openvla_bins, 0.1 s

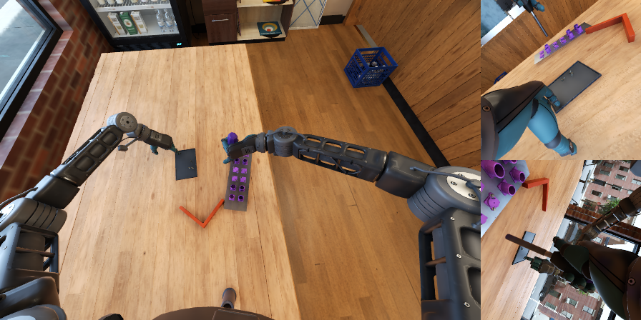R -62 -73 598, -67 -49 56, -70 66 -26, 0, tips 66 95 79, 21 30 72, 5 27 65, -12 29 63. L -342 -33 767, -14 42 90, -99 -1 -15, 55, tips 15 1 124, 15 -94 126, 7 -43 75, -10 -40 66. Base. Head 7 66. Camera 709, 0 -41 -91

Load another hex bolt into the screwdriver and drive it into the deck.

128 128 128 128 128 128 0 128 128 128 128 128 128 128 128 128 128 128 128 128 128 128 128 128 128 145 128 128 128 128 128 128 128 128 128 128 128 128 128 128 128 128 128
